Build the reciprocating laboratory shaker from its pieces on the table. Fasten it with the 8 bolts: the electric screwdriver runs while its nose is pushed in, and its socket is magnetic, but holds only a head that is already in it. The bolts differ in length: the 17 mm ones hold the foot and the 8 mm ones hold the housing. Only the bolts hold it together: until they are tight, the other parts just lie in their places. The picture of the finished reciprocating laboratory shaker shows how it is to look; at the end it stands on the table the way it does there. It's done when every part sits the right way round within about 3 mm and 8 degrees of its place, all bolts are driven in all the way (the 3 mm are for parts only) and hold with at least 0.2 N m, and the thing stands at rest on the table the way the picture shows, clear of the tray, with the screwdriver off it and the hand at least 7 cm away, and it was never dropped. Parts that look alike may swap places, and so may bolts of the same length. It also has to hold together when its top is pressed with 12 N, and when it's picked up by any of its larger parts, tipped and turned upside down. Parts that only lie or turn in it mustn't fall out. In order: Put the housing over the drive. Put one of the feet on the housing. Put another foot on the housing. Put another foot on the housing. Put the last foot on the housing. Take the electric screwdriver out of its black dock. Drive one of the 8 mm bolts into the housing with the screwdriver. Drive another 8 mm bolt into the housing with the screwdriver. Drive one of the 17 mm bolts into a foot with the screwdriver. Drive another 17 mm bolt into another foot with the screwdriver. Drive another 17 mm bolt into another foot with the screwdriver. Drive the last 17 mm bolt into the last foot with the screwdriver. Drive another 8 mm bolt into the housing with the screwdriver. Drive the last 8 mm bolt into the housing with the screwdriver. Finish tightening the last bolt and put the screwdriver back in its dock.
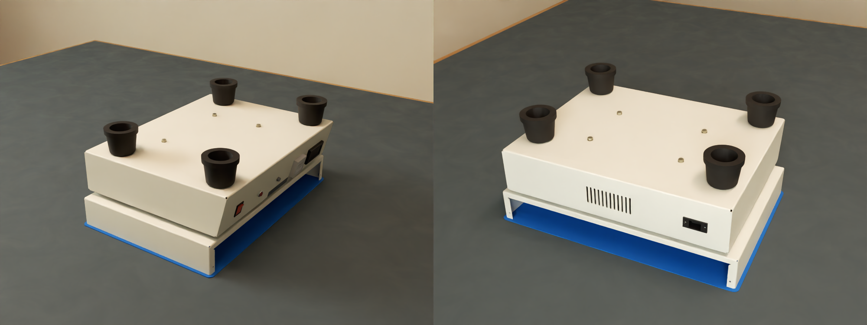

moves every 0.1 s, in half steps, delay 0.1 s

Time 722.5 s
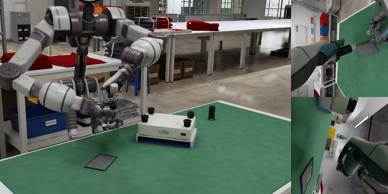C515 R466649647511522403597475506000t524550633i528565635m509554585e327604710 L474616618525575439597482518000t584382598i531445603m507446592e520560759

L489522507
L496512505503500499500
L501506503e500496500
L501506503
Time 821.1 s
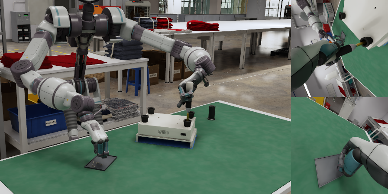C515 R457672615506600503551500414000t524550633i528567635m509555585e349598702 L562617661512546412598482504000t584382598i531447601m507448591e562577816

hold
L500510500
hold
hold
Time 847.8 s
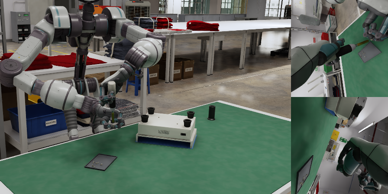C515 R468648648511517402599488509000t524550633i528566635m509555585e329598706 L468614620502573431598484486000t584382598i531448601m507448591e517561758

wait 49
L501500504500500500500
L504508512496498501500
L507514517493496502500
L506514513
L501506504e510502508
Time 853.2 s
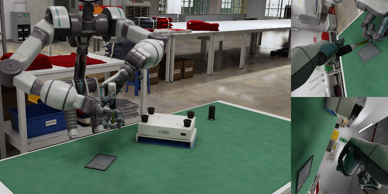C515 R468648648511517402599488509000t524550633i528566635m509555585e329598706 L469616622503570429598484489000t584382598i531448601m507448591e522564761

L497504501
R498500499 L497506501500500500500
L499500504498500499500
L501498509496498499500
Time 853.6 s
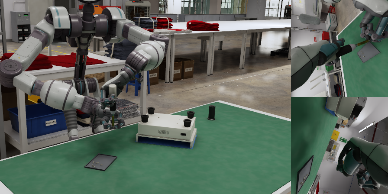C515 R468648647511517402599488509000t524550633i528566635m509555585e329598706 L468617622503569428598484489000t584382598i531448601m507448591e523564762

L504496514495490496500
L501494515491492497500
L495490520487506500500e526506524
L488492523486522504500
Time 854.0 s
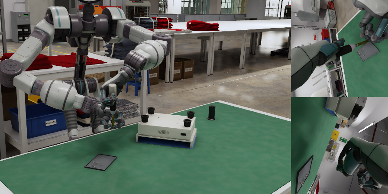C515 R468648647511517402599488509000t524550633i528566635m509555585e329598706 L469616624507565424598482493000t584382598i531448601m507448591e528564766

L486488523484530505500
L487492525484522503500
L497490522484502499500e535508533
L504486520484488497500
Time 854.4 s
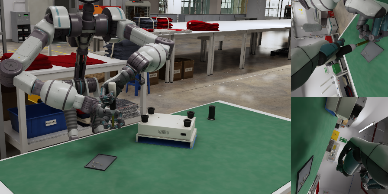C515 R468648648511517402599488509000t524550633i528566635m509555585e329598706 L466614629495554416596481482000t584382598i531448601m507448591e533570771

hold
L500496506497496501500
L499498502499500502500
L499496502
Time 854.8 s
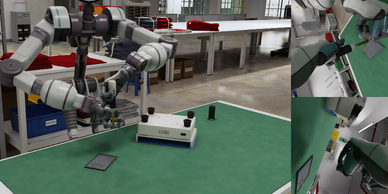C515 R468648648511517402599488509000t524550633i528566635m509555585e329598706 L466612631499550413597480487000t584382598i531448601m507448591e536568774

L501490504498500499500
L498484506498500499500
L497482508498500499500
L498480506e507486504
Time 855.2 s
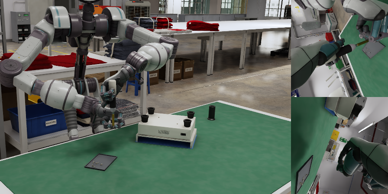C515 R468648647511517402599488509000t524550633i528566635m509555585e329598706 L466610631499548412597479487000t584382598i531448601m507448591e537568775

L499472504500500500500
L499468502
Rt500501499i500499500 L500470500e503480499
L500480500
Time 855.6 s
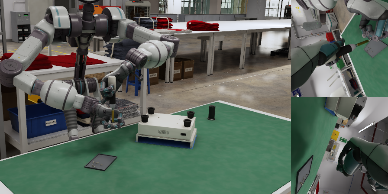C515 R468648647511517402599488509000t524550633i528565634m509555585e329598706 L466605632499547412597479488000t584382598i531448601m507448591e538565775

R500500500
hold
hold
hold
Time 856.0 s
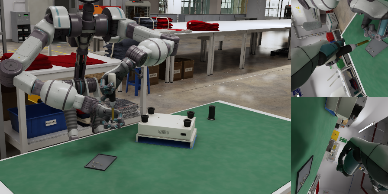C515 R468648648511517402599488509000t524550633i528565635m509555585e329598706 L466604632499547412597479488000t584382598i531448601m507448591e538564775

hold
hold
hold
hold
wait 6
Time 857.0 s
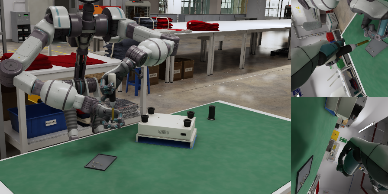C515 R468648647511517402599488509000t524550633i528565635m509555585e329598706 L466604632499547412597479488000t584382598i531448601m507448591e538564775

hold
hold
hold
hold
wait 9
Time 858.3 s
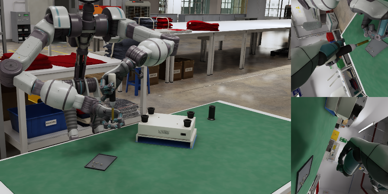C515 R468648647511517402599488509000t524550633i528565635m509555585e329598706 L466604632499547412597479488000t584382598i531448601m507448591e538564775

hold
hold
hold
hold
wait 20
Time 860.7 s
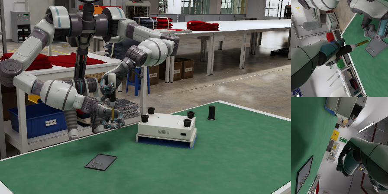C515 R468648647511517402599488509000t524550633i528565635m509555585e329598706 L466604632499547412597479488000t584382598i531448601m507448591e538564775

R499500502 L500494500
R499502508 L500486500
R498504512503502499500 L501474503
R496506513507504498500 L504462508e509474503
R494508506514506496500 L509452511
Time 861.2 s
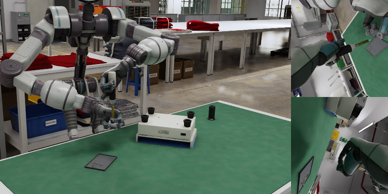C515 R468649650510520403599487507000t524550633i528565635m509555585e329599707 L467598632499547412597479488000t584382598i531448601m507448591e539562776

R491510495521508494500 L521456524
R487512483526512492500 L533470539e536486537
R486514472531514489500 L552492553499500502500e549498555
R486514466535516489500 L561506563
